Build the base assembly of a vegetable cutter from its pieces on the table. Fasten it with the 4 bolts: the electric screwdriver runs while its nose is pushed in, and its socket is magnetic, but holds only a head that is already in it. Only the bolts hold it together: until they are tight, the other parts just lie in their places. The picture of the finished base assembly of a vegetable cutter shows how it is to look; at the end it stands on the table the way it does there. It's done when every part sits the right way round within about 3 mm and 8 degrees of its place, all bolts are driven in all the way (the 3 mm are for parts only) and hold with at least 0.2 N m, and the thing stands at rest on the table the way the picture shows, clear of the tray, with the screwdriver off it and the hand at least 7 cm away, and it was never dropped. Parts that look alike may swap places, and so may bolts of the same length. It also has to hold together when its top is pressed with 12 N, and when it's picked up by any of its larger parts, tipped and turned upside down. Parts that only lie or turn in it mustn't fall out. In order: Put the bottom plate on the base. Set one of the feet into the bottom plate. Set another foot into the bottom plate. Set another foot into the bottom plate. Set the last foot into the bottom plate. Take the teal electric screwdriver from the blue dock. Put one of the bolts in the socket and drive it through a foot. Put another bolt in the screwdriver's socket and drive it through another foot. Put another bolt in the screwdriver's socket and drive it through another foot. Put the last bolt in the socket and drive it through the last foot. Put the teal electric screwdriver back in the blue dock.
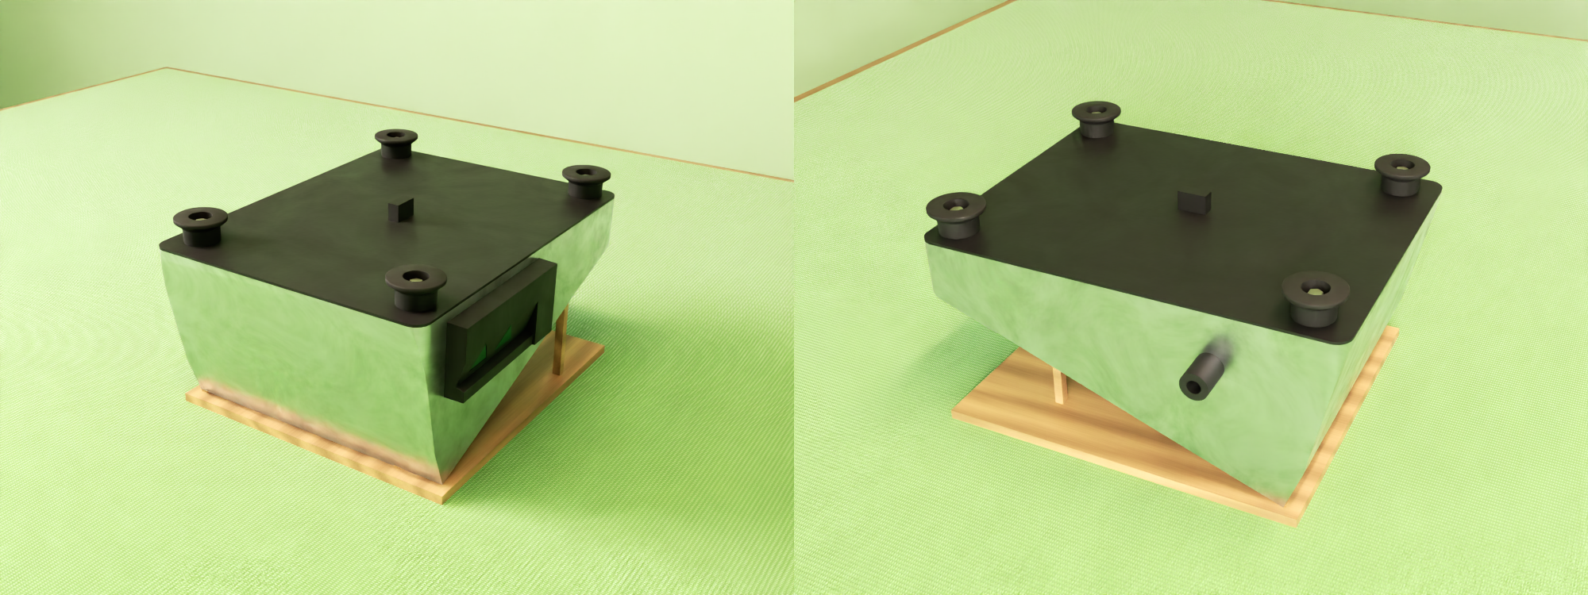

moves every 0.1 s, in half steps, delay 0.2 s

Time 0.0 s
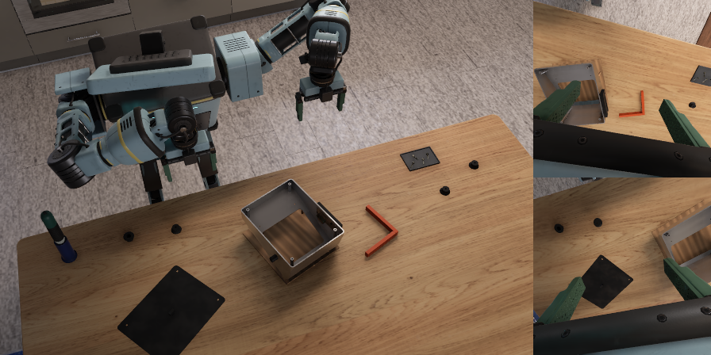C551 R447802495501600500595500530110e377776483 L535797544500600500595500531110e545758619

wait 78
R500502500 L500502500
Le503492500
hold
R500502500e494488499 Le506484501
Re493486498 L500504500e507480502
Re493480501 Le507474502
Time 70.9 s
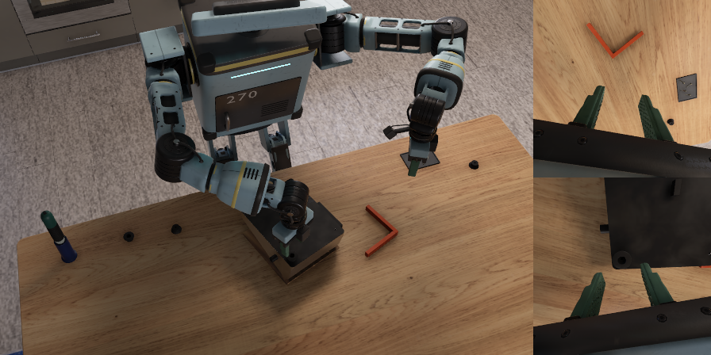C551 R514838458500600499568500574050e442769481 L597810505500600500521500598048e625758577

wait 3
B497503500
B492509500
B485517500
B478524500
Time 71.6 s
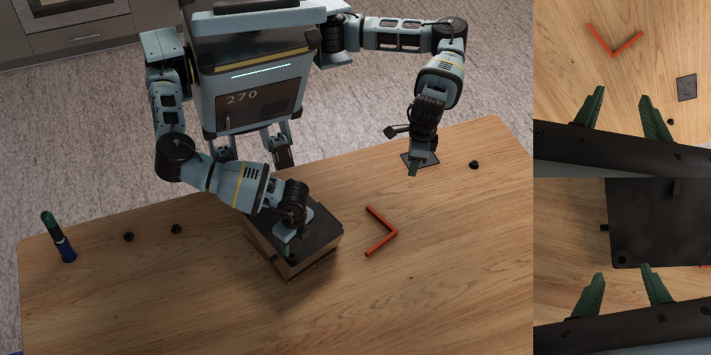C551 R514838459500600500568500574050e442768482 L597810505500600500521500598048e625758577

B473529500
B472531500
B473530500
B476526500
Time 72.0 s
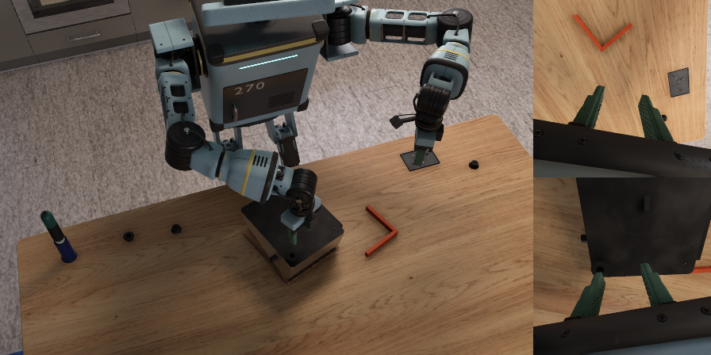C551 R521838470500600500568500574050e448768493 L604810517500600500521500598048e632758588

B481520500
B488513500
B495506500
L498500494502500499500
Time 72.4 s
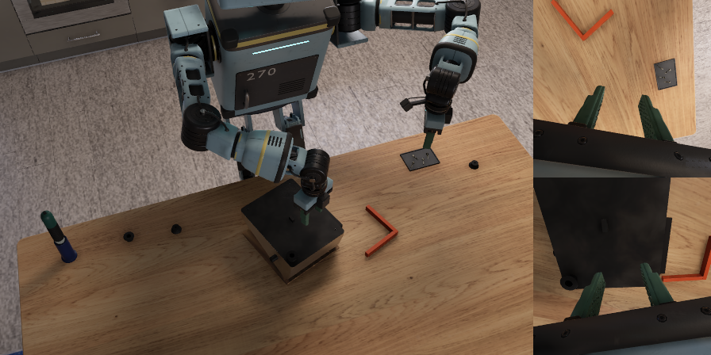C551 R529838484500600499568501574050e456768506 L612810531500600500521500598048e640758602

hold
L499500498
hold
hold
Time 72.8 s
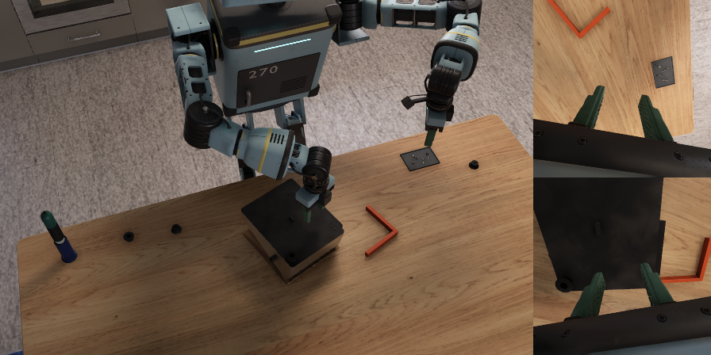C551 R529838485500600500568500574050e457768508 L613810532500600501521499598048e640758603

hold
hold
hold
hold
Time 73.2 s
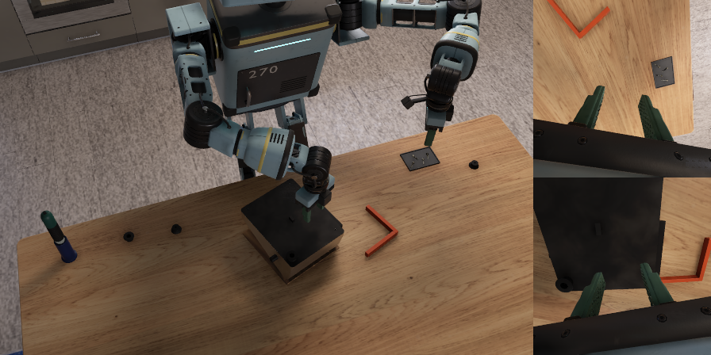C551 R530838485500600499568500574050e457768508 L613810532500600500521500598048e641758604

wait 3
L500500500500500500508
L513512507
L532532518
L549550530
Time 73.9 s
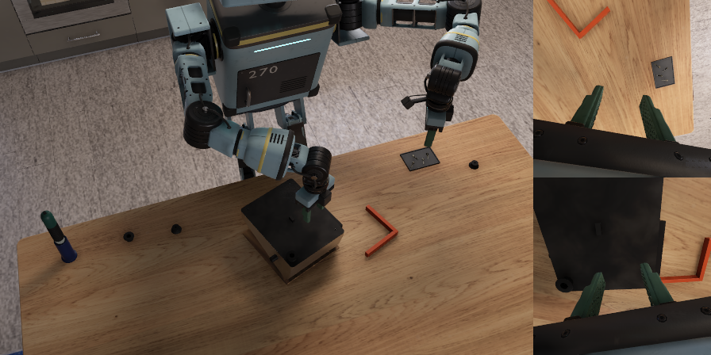C551 R530838485500600500568500574050e457768508 L613811532500600500521500598056e641758604

L560560534
L565564537
L564566539
L564566539
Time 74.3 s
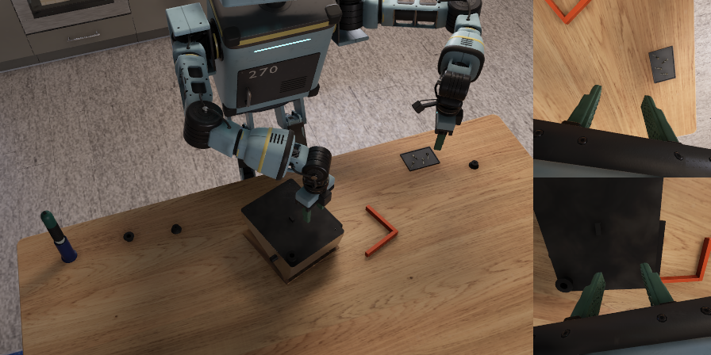C551 R530838486500600500568500574050e457768508 L624822538500600501521499598056e643763611

L565564537
L564564536
L565566537
L564566539
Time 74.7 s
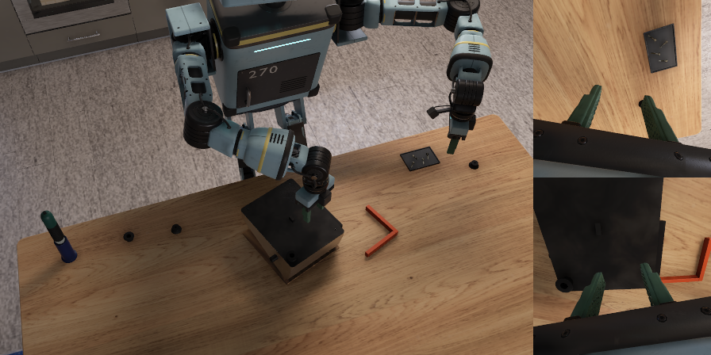C551 R530838485500600500568500574050e457768508 L639836547500600501521499598056e645769621

L564564536e501508520
L564564536
L563562537
L561562538
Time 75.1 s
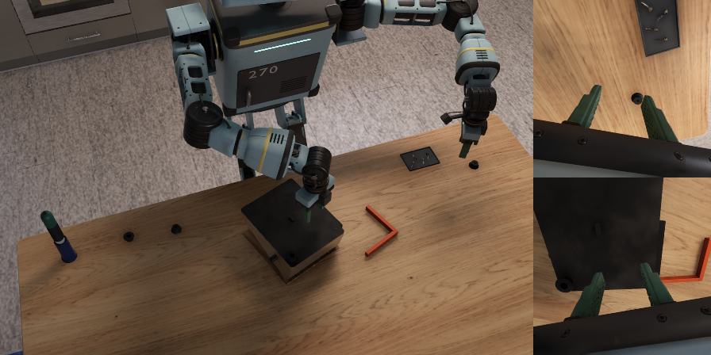C551 R530838486500600500568500574050e457768508 L653851555500600501521499598056e645772627

L560560534
L550550527
L533536520
L521522514
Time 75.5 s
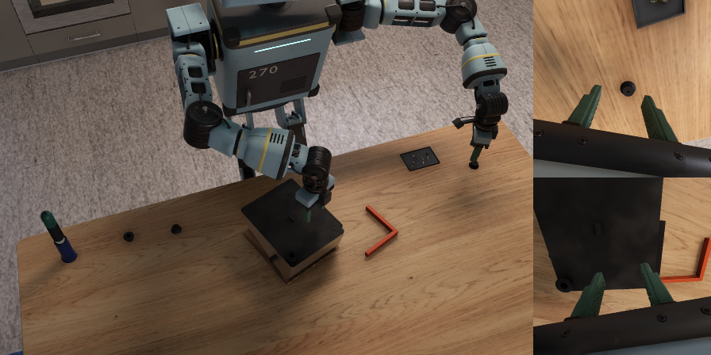C551 R530838486500600499568500574050e457768508 L666864562500600501521499598056e645775628

L515514509
L508508504
hold
hold
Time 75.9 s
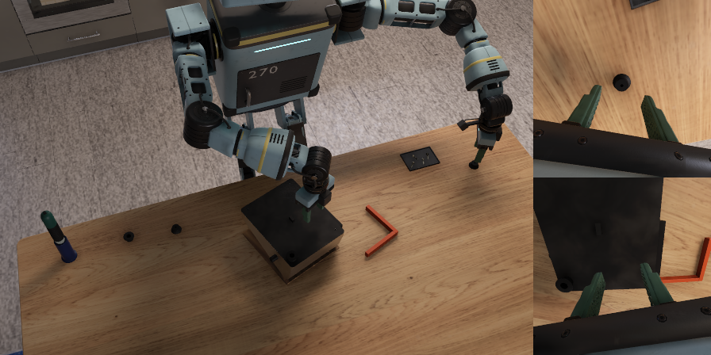C551 R530838485500600499568500574050e457768508 L671869565500600501521499598056e645777627

hold
L500500500498500501500
hold
hold
hold
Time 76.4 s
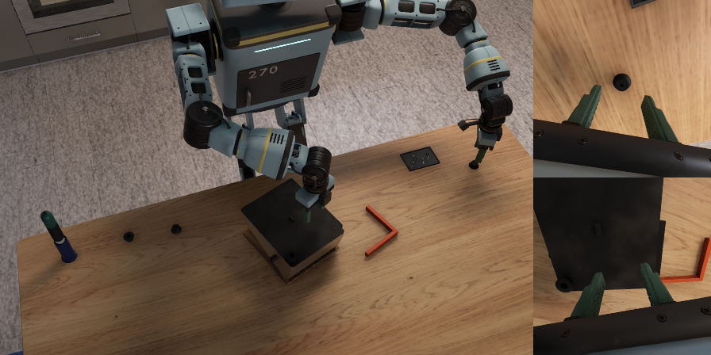C551 R530838485500600500568500574050e457768508 L671869565500600500521500598056e645777628

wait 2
L500504500
L503522500
L504540499
L504544499
L503538500
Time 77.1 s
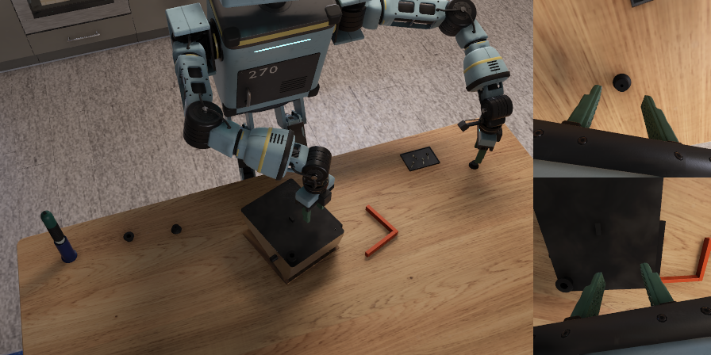C551 R530838486500600499568500574050e457768508 L671871565500600500521500598056e645778627

L500530500
L498524501
L498518501
L500512500
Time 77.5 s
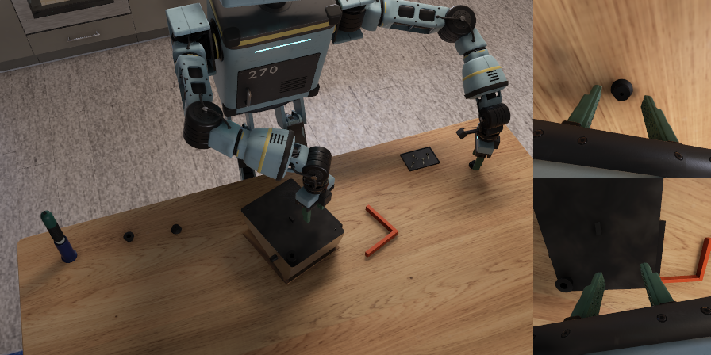C551 R530838485500600499568500574050e457768508 L672880565499600500521500598056e644782622

hold
L500502500
hold
hold
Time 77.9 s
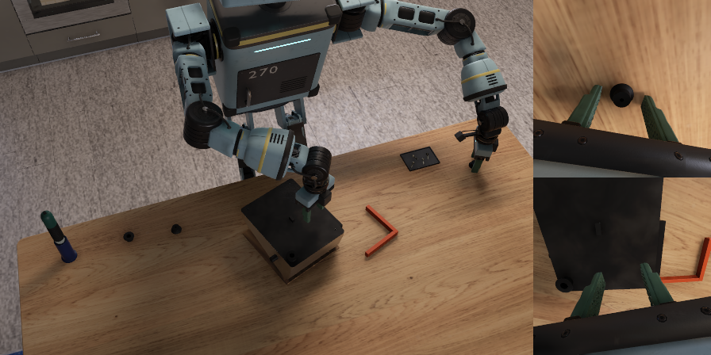C551 R530838485500600499568500574050e457768508 L672882565500600500521500598056e644783622

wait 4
L500500500500500500460
L500500500500500500460
L500500500500500500460
L500500500500500500466
hold
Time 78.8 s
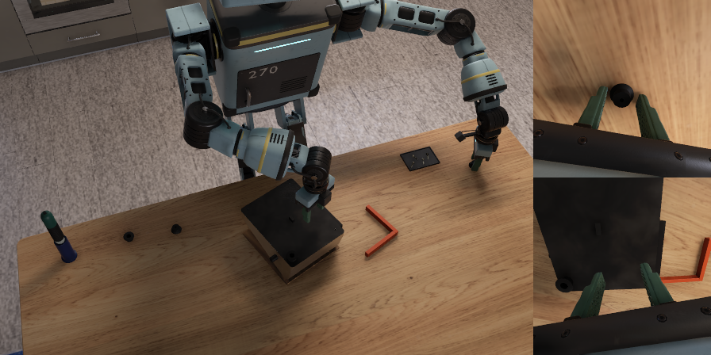C551 R530838485500600500568500574050e457768508 L672882565500600500521500598034e644783622

hold
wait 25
R501500502500504497506 L500494500
R501498507506522485500 L496474498500498500500
R499496511512540473500 L484454492499492506500
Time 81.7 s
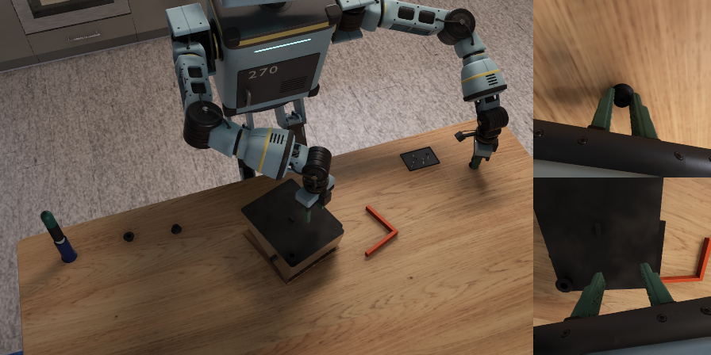C551 R530838485500600500568500573050e457768508 L672882565500600500521500598022e644783622

R497494515520550467500 L451450480497480515500e504476515
R496492518524554463500e421522497 L421456468496468524500
R496490518530556464500 L405464461495462529500
R498486517534556463500 L400466454496458534500
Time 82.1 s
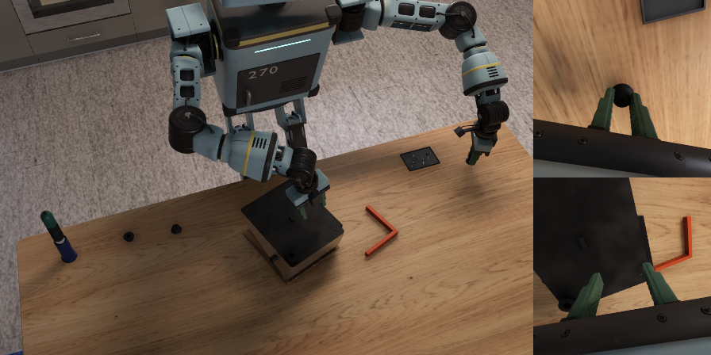C551 R529837489526596508586474543056e442773506 L662872561490599498507503600022e645778625

R496494518540552466500 L398470455500458536500
R496488518544550468500e433534512 L399466453503460536500
R496486518546548468500 L400466454504460538500
R495486517549544469500 L400464454506460536500
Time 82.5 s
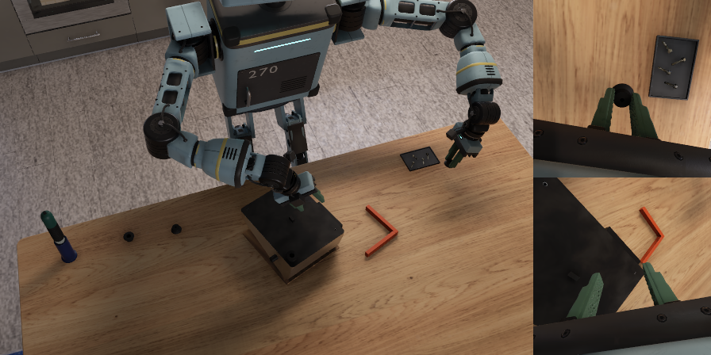C551 R529834492551584516585448502056e430778508 L642866553470595491478502598022e645777625

R495486517553540471500 L400464457509462537500
R494486518557536472500 L400464457510464538500
R494486518560534473500 L401466456511464540500
R494484515563530473500 L401466459514466540500e496502472
